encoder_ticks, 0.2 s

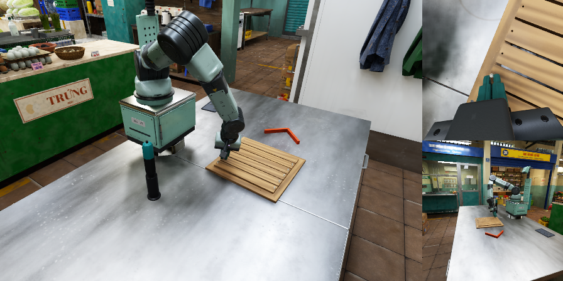R joints 34 61 38 124 -46 28 -81, 313 22 49, -26 26 -93, 86 50 -10, 6. Camera 711 -725 649, -45 72 -53, 84 54 2
2433,2747,2478,3461,1519,2361,1130,6

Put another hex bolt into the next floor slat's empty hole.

2431,2748,2475,3461,1517,2357,1131,0
